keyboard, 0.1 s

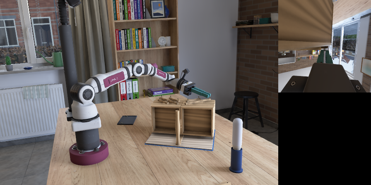R 330 329 1218, 69 24 -68, 71 -4 71, 6. Camera 523, -1 23 97, 100 6 0

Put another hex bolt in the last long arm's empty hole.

> r1 z15
